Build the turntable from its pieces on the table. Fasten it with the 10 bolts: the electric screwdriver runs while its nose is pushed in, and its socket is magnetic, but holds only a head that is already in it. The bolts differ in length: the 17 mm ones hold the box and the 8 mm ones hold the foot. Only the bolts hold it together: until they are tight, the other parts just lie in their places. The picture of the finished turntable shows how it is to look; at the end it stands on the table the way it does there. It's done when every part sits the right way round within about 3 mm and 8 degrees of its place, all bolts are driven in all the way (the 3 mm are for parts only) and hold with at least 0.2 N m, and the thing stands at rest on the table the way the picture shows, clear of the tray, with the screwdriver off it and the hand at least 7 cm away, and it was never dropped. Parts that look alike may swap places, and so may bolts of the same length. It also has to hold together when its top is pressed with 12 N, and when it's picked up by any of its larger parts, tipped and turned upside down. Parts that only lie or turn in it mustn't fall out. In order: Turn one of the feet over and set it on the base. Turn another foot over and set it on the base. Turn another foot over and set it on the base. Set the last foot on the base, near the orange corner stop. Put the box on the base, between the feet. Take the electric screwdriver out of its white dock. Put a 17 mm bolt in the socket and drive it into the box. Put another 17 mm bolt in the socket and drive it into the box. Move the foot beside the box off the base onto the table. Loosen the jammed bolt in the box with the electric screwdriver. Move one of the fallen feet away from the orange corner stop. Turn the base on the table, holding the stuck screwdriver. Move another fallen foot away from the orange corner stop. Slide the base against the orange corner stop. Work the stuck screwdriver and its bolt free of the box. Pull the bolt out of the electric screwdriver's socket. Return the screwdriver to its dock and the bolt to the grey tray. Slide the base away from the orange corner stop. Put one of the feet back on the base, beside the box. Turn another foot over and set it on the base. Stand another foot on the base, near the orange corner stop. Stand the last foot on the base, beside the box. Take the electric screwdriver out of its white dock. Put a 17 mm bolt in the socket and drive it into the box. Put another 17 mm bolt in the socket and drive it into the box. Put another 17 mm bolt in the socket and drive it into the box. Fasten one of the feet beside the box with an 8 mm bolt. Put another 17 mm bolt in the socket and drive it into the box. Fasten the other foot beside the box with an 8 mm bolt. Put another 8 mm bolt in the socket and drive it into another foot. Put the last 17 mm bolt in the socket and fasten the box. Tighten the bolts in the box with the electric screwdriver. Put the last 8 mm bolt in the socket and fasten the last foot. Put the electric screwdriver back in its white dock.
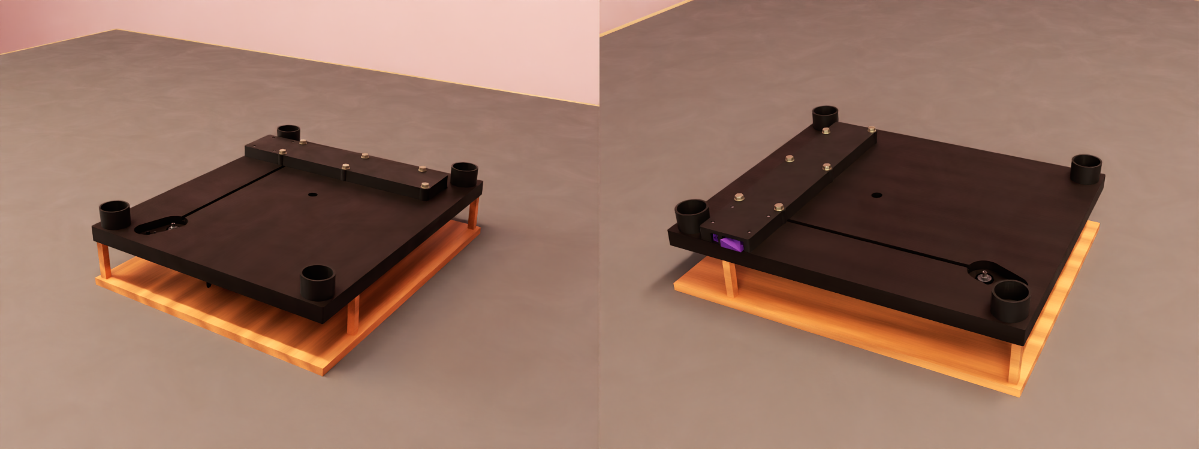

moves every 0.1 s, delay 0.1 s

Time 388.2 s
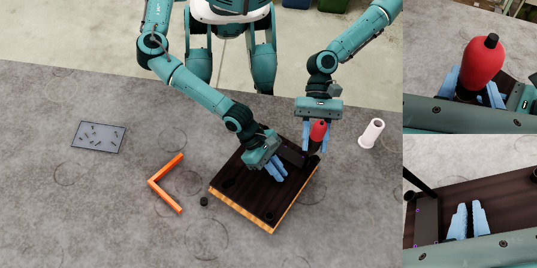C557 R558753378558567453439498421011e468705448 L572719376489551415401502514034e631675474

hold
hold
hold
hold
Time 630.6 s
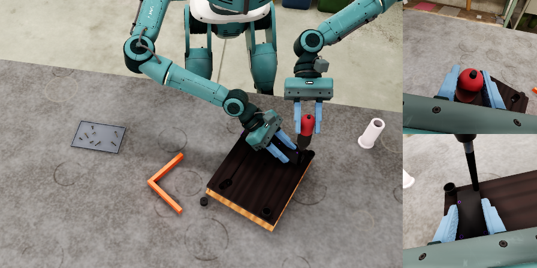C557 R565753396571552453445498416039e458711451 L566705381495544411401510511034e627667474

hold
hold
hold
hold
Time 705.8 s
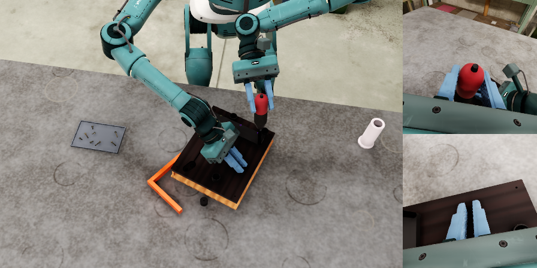C557 R530753385559571462448497414011e444702454 L541706398515541410401510488034e601663466

hold
hold
hold
hold
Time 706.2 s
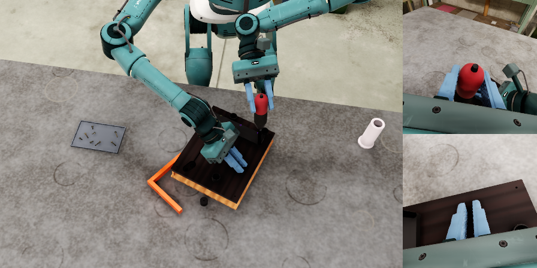C557 R530753385559571462448497414011e444702454 L541706398515541410401510488034e601663466

hold
hold
hold
hold
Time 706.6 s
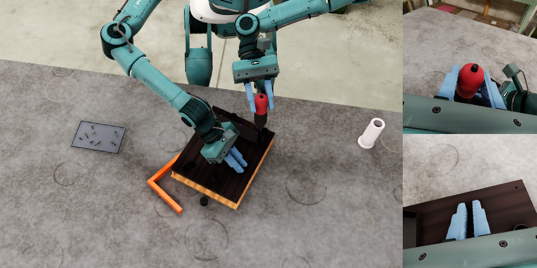C557 R530753385559571462448497414011e444702454 L541706398515541410401510488034e601663466

hold
hold
hold
L500501499502500500500
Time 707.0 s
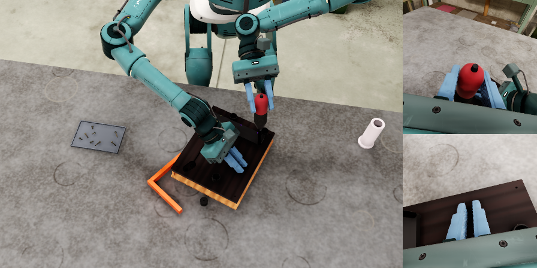C557 R530753385559571462448497414011e444702454 L541706398515542410401510488034e601663466

hold
hold
hold
hold
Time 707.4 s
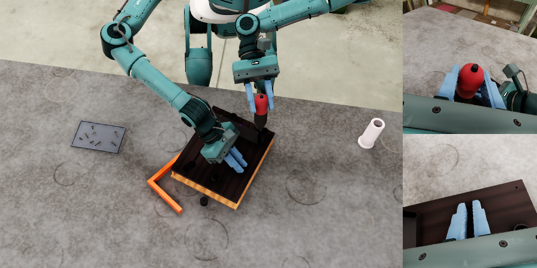C557 R530753385559571462448497414011e444702454 L541706398514542410401510489034e601663466

hold
L500501499
hold
hold
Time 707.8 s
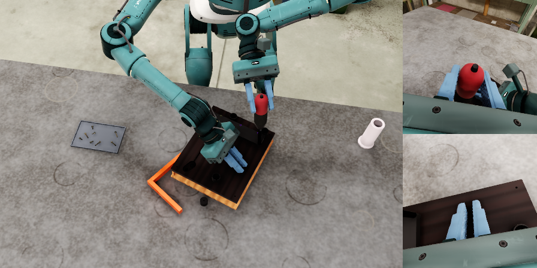C557 R530753385559571462448497414011e444702454 L541706398514542410401510489034e601663466

hold
hold
hold
hold
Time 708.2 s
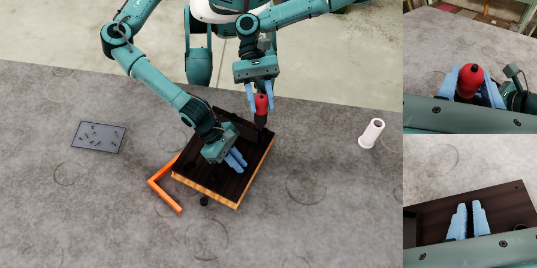C557 R530753385559571462448497414011e444702454 L541706398514542410401510489034e601663466

hold
hold
hold
hold
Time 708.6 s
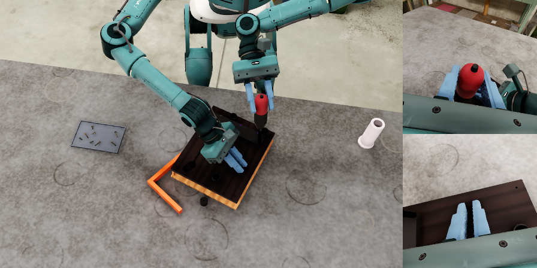C557 R530753385559571462448497414011e444702454 L541706398514542410401510489034e601663466

hold
hold
hold
hold
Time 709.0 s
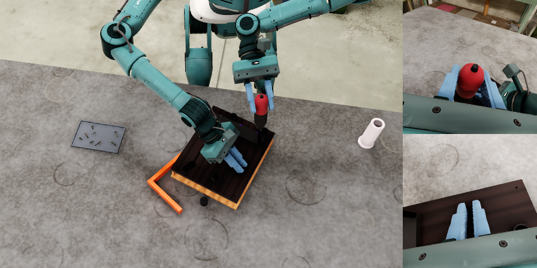C557 R530753385559571462448497414011e444702454 L541706398514542410401510489034e601663466

hold
hold
hold
hold
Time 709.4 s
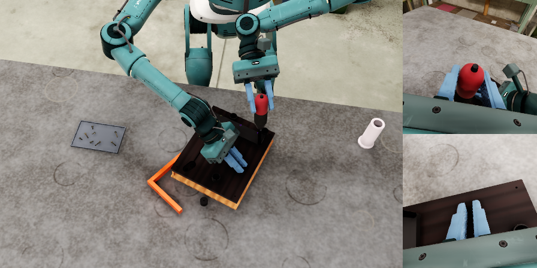C557 R530753385559571462448497414011e444702454 L541706398514542410401510489034e601663466

hold
hold
hold
hold
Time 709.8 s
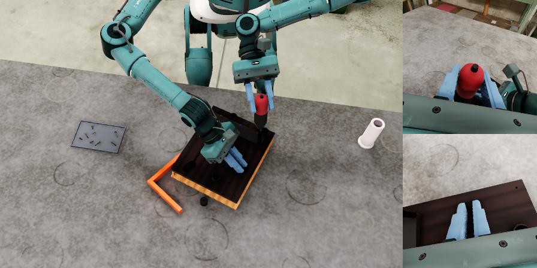C557 R530753385559571462448497414011e444702454 L541706398514542410401510489034e601663466

hold
hold
hold
hold
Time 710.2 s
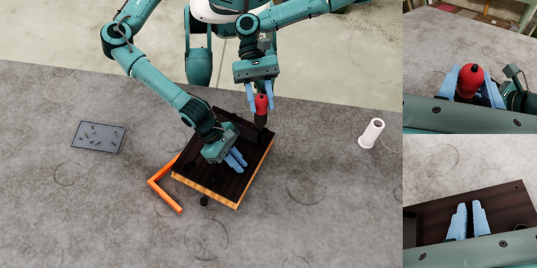C557 R530753385559571462448497414011e444702454 L541706398514542410401510489034e601663466

hold
hold
hold
hold
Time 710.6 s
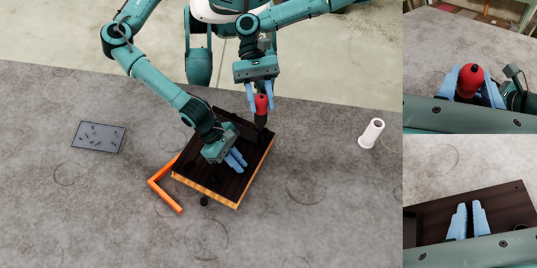C557 R530753385559571462448497414011e444702454 L541706398514542410401510489034e601663466

hold
hold
hold
hold
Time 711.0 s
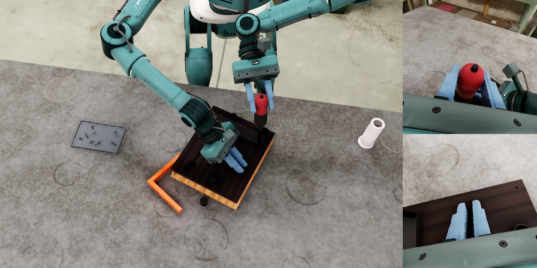C557 R530753385559571462448497414011e444702454 L541706398514542410401510489034e601663466

L500500499
hold
L499499499
hold
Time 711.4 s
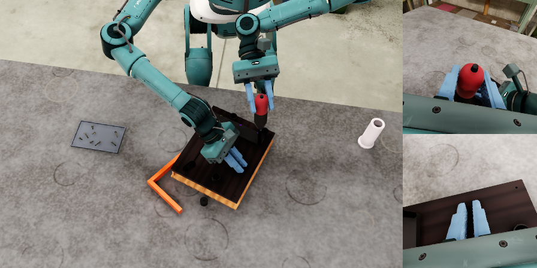C557 R530753385559571462448497414011e444702454 L541706398514542410401510489034e601663466

hold
L499498499
hold
hold
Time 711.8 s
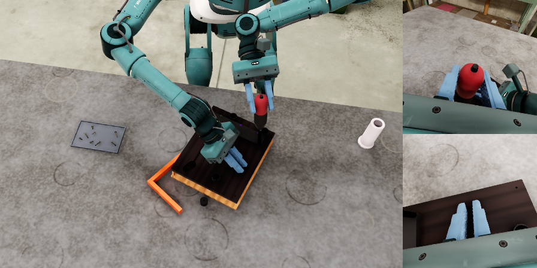C557 R530753385559571462448497414011e444702454 L541706398515542411401510488034e601663466

hold
hold
hold
hold
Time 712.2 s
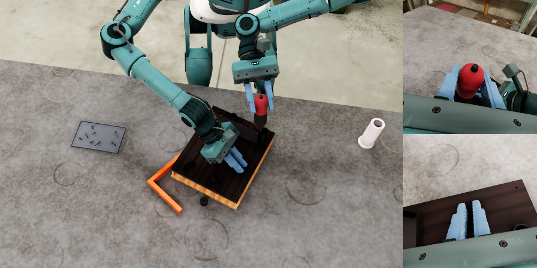C557 R530753385559571462448497414011e444702454 L541706398515543411401510488034e600663466

hold
hold
hold
hold
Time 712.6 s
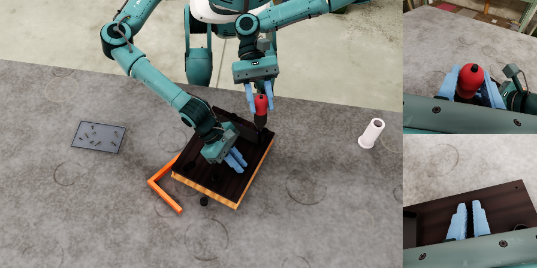C557 R530753385559571462448497414011e444702454 L541706398515543411401510489034e600663466

hold
hold
hold
hold
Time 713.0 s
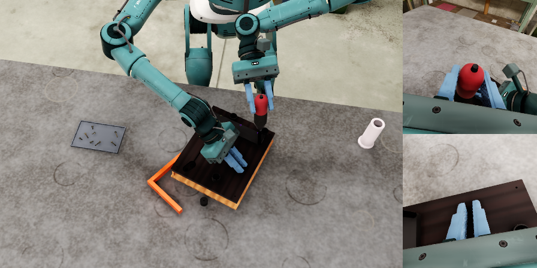C557 R530753385559571462448497414011e444702454 L541706398515543411401510489034e600663466

hold
hold
L500498500
hold
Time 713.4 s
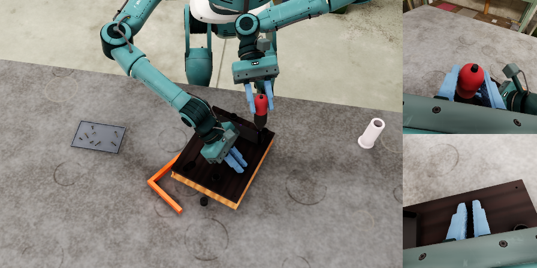C557 R530753385559571462448497414011e444702454 L541706398515543411401510488034e600663466

hold
hold
hold
hold
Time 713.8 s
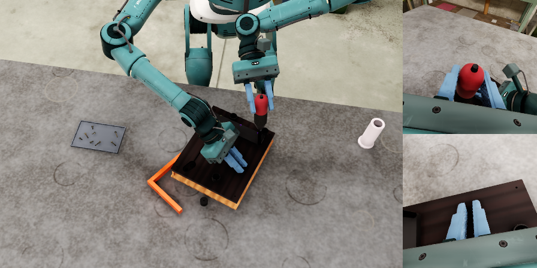C557 R530753385559571462448497414011e444702454 L541706398515543411401510489034e601663466

hold
hold
hold
L498498500500500499500
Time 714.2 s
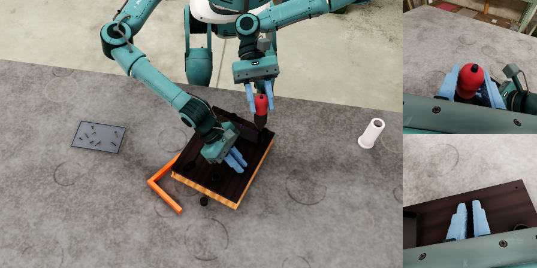C557 R530753385559571462448498414011e444702454 L541706398515543411401510489034e601663466

L495499500500500498500e492496501
L494499499
L495499499500500499500
hold
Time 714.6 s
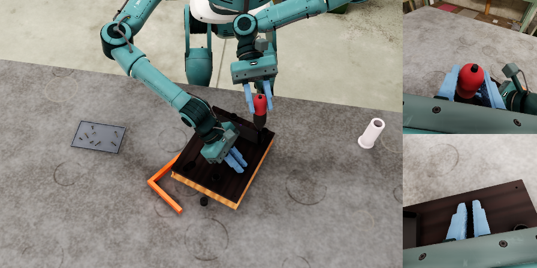C557 R530753385559571462448497414011e444702454 L540706398516543411401512488034e598663466

L499499499500501501500
L503499499
L505499499500500502500
L505499500
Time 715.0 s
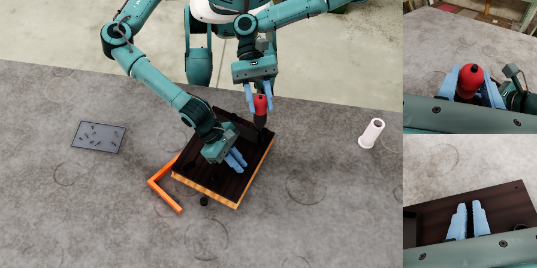C557 R530753385559571462448497414011e444702454 L540705398515542411401511488034e600663466

L503499500500500500500
L500499499
L497500499501500498500
L494500499
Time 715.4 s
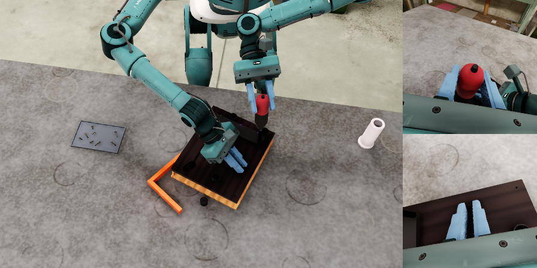C557 R530753385559571462448497414011e444702454 L541705398514543411401509488034e601663466

L494500500500500498500
L493500500500500498500
hold
L497500500
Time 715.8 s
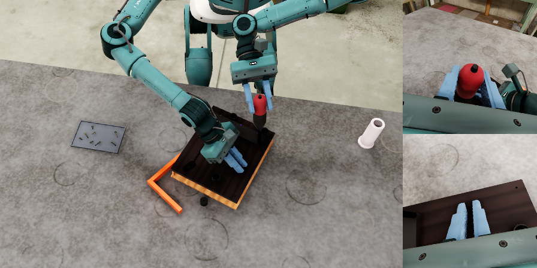C557 R530753385559571462448497414011e444702454 L540705398517542411402512487034e598663466

L500499500501501501500
L503499500501501502500
L504499500
L504499500501500501500
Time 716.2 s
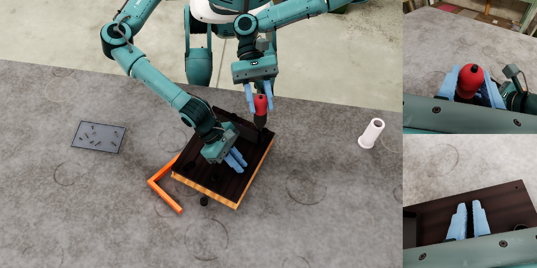C557 R530753385559571462448497414011e444702454 L541705398515542411401510488034e601663466

hold
hold
L497500500501500498500
L494500500501500497500
